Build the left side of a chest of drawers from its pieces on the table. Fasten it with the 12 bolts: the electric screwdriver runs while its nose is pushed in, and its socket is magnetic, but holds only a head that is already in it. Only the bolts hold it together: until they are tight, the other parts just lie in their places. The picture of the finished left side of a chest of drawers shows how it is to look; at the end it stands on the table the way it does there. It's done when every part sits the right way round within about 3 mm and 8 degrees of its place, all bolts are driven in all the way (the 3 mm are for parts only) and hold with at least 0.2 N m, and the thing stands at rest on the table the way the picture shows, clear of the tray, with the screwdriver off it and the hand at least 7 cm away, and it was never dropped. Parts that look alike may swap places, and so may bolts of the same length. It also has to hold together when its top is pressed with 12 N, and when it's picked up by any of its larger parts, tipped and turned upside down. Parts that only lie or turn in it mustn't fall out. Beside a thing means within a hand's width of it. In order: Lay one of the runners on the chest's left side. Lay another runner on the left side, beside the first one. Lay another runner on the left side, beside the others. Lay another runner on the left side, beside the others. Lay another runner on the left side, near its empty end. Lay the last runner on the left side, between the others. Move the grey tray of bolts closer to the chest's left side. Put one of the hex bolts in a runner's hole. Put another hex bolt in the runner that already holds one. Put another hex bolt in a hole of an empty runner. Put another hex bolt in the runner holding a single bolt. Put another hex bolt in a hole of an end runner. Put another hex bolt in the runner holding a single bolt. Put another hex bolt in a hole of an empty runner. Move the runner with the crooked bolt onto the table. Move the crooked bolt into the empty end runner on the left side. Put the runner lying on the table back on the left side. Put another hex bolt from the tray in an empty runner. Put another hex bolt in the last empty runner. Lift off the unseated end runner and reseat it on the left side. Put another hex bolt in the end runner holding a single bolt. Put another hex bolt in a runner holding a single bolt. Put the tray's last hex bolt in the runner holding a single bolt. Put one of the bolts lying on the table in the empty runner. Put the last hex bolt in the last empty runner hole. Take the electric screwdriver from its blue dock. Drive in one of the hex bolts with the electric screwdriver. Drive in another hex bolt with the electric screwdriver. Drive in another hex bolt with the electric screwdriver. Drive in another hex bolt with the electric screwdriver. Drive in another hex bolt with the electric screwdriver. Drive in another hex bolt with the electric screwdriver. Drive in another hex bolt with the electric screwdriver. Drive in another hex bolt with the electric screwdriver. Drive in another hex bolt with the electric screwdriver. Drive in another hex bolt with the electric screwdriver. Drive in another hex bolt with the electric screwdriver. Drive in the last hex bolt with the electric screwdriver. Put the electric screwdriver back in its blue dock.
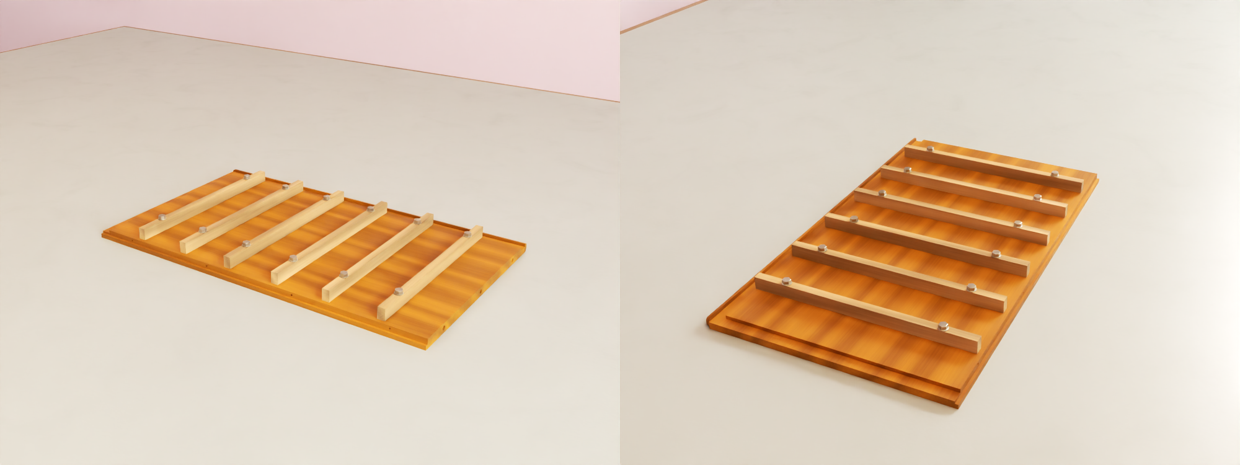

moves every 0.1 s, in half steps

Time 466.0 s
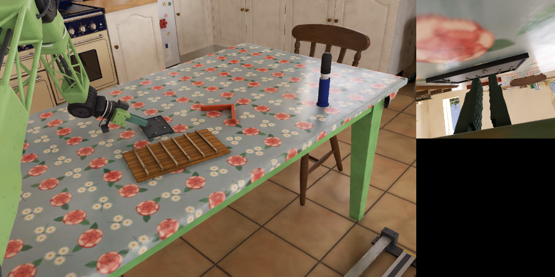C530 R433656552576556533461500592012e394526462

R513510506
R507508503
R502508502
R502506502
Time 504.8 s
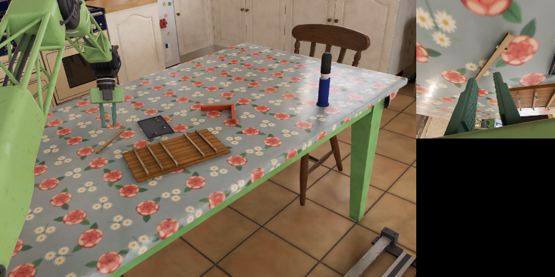C530 R402651533501588453592517534026e405531465

R502502516519468507500
R502502516518468509500
R502504516518466509500
R502504514519466507500
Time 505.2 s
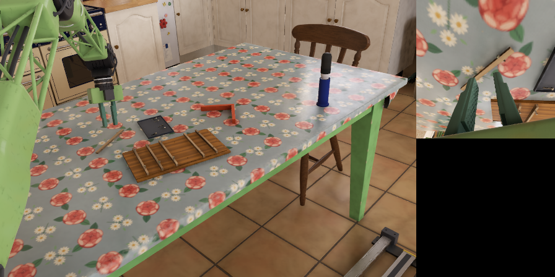C530 R402651537505594466580516558026e404525463

R500504514519468507500
R500502514518468509500
R502506516518468509500
R502506516519468507500
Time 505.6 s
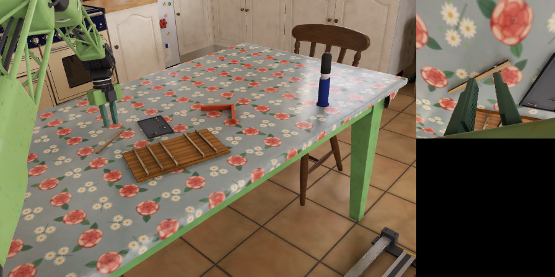C530 R402653540506598480562512577026e404520460

R501502516519466507500
R501500516517468507500
R502500512515472508500
R500500510513478506500
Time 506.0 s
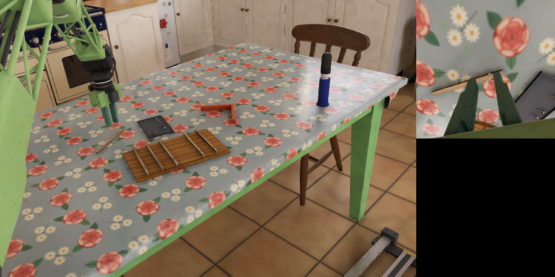C530 R402653543503600494542504591026e405515457

R499500508509484505500
R501500508507490503500
hold
hold
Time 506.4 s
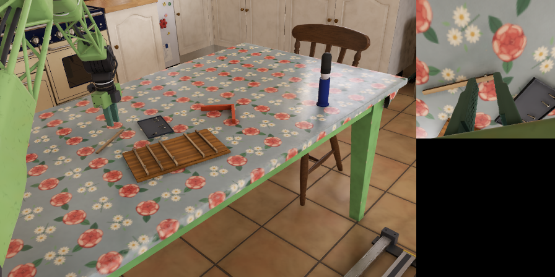C530 R402653545501600499535500594026e406514457

hold
hold
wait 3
R498502500
R498506500
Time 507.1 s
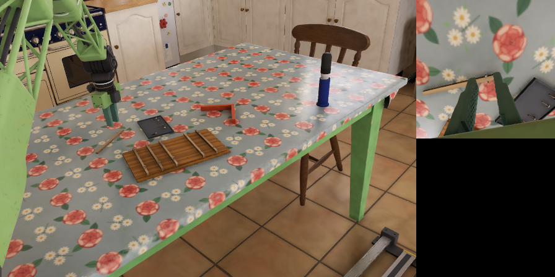C530 R402653545501600499535500594026e406514457

R500512500
R500518498
R500522498
R498526498
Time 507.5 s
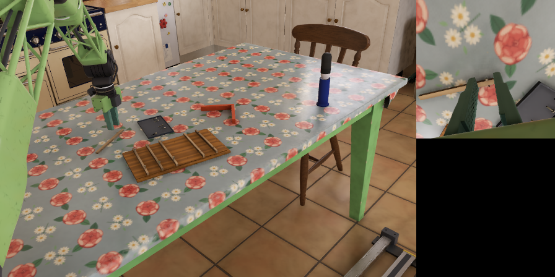C530 R402657544501600499535500594026e406516458

R498524500
R498516500
R500508500
hold
